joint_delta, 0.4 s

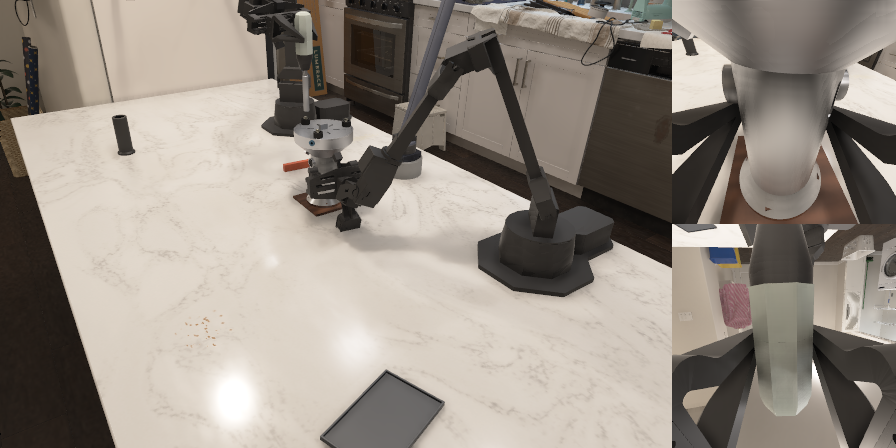R joints 47 4 88 76 55 96, 278 2 369, -20 96 -22, -98 -20 0, 34. L joints 45 26 125 120 66 -155, 263 38 82, -15 -98 -14, -99 15 -1, 60. Camera 831 974 565, -47 -73 -49, -84 54 0

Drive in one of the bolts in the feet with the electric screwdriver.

R516510474440494539496 L500500500500500500496
